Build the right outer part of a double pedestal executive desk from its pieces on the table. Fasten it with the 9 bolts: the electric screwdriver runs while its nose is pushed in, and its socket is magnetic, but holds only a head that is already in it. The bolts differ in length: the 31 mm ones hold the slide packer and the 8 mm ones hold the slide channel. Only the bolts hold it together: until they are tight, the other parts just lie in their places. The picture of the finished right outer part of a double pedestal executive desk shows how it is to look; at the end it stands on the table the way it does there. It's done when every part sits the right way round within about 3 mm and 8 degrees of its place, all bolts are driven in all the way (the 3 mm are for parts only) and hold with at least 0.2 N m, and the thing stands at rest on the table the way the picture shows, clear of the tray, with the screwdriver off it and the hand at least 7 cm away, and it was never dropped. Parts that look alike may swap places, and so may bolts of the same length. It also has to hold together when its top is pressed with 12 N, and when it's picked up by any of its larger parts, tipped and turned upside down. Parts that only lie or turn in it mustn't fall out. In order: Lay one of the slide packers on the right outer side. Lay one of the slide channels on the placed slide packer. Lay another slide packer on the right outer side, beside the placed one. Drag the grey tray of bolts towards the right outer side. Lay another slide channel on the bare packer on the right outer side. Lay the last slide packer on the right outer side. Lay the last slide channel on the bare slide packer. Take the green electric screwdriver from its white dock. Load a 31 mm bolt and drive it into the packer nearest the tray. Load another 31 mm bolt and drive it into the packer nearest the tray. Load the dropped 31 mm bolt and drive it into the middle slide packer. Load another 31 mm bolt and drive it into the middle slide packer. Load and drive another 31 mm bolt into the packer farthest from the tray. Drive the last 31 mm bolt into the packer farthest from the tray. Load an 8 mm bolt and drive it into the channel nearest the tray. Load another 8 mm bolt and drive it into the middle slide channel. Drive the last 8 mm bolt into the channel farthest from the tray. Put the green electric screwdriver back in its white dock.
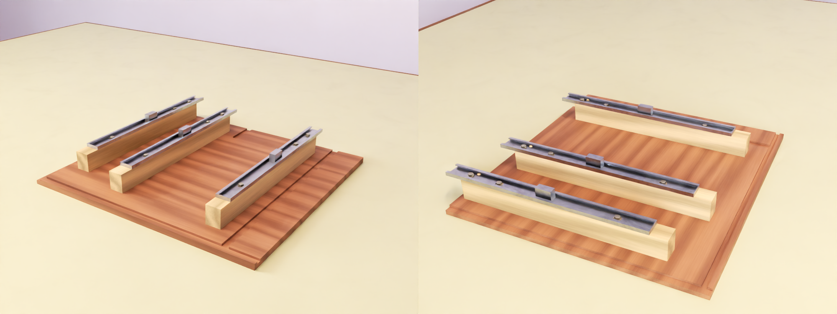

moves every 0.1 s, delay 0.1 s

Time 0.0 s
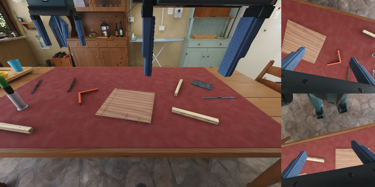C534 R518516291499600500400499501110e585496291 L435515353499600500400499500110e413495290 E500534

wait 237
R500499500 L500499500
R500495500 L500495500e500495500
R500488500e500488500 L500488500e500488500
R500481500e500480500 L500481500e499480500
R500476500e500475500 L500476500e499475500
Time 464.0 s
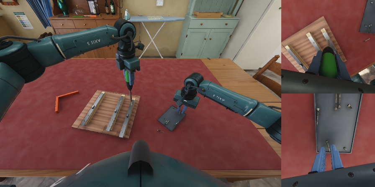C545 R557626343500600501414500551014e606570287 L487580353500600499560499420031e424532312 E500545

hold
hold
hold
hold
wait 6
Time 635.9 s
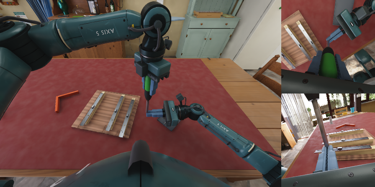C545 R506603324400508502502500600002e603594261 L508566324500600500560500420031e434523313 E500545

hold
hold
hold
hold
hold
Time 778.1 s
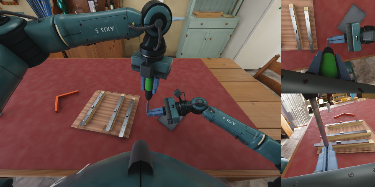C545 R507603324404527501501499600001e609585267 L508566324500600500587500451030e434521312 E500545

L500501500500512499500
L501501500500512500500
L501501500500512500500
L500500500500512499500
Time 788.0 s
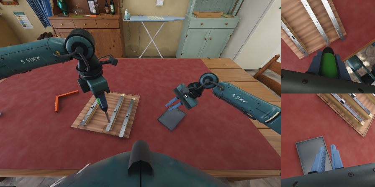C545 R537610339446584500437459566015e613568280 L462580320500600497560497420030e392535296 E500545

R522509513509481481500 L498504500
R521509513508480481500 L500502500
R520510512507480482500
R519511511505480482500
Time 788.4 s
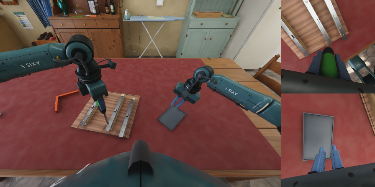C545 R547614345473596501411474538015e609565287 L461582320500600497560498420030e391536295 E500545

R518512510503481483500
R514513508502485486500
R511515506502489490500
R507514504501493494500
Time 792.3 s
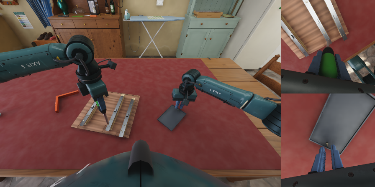C545 R555625349500600501400500507015e604565292 L461582320500600497560498420030e391536295 E500545

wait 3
L500500500
L501503500
L501506500
L501506500
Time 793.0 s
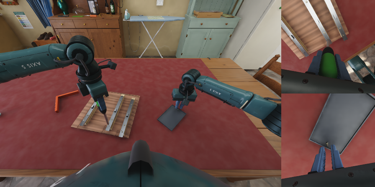C545 R555625349500600501400500507015e604565292 L462583320500600497560498420030e391536296 E500545

L500504500
hold
hold
hold
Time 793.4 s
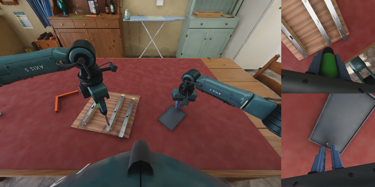C545 R555625349500600501400500507015e604565292 L462585320500600497560498420030e391537295 E500545

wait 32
L500500500
L500501500
L500501501
L500501501
L500502500
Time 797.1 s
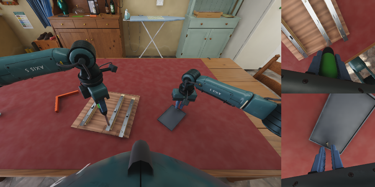C545 R555625349500600501400500507015e604565292 L462585320500600497560498420030e391537296 E500545

hold
L500501499
hold
hold
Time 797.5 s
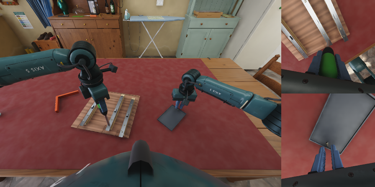C545 R555625349500600501400500507015e604565292 L462586320500600497560498420030e391538296 E500545

hold
Le500507500
hold
hold
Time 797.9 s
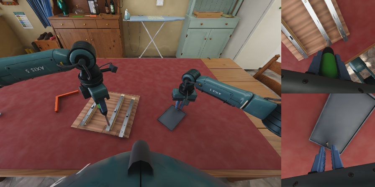C545 R555625349500600501400500507015e604565292 L462585320500600497560498420030e391539296 E500545

L500501500
hold
hold
hold
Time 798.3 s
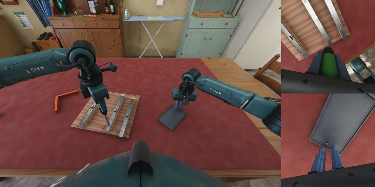C545 R555625349500600501400500507015e604565292 L462585320500600497560498420030e391539296 E500545

hold
hold
hold
hold
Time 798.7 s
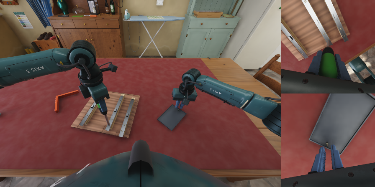C545 R555625349500600501400500507015e604565292 L462585320500600497560498420030e391539296 E500545

hold
hold
hold
hold
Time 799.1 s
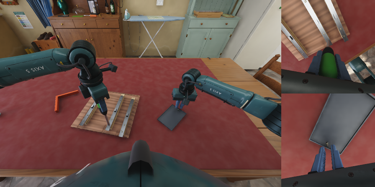C545 R555625349500600501400500507015e604565292 L462585320500600497560498420030e391539296 E500545

hold
hold
hold
hold
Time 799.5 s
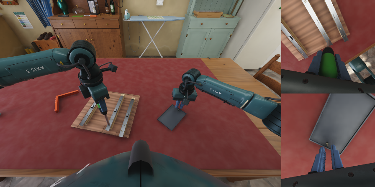C545 R555625349500600501400500507015e604565292 L462585320500600497560498420030e391539296 E500545

hold
hold
hold
hold
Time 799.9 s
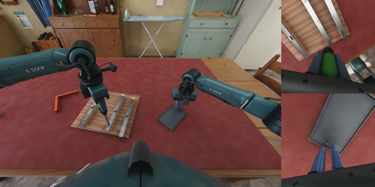C545 R555625349500600501400500507015e604565292 L462585320500600497560498420030e391539296 E500545

hold
hold
hold
hold
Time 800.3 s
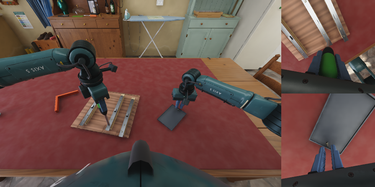C545 R555625349500600501400500507015e604565292 L462585320500600497560498420030e391539296 E500545

hold
hold
hold
hold
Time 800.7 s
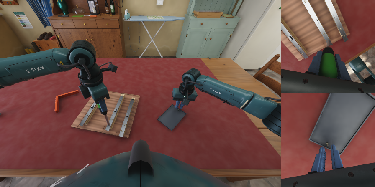C545 R555625349500600501400500507015e604565292 L462585320500600497560498420030e391539296 E500545

hold
L500501499
L500501498
hold
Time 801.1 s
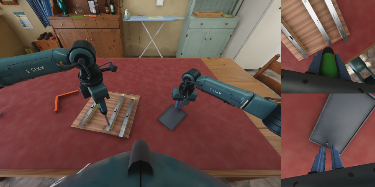C545 R555625349500600501400500507015e604565292 L462585320500600497560498420030e391539295 E500545

hold
L500500500
hold
hold
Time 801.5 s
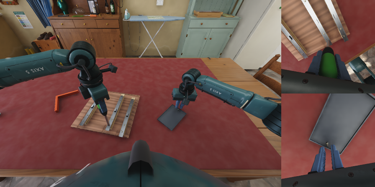C545 R555625349500600501400500507015e604565292 L462586320500600497560498420030e391539295 E500545

hold
hold
hold
Le501509500
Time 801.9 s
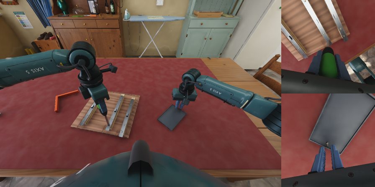C545 R555625349500600501400500507015e604565292 L462586320500600497560498420030e391539295 E500545

hold
hold
L500501500
L500502500
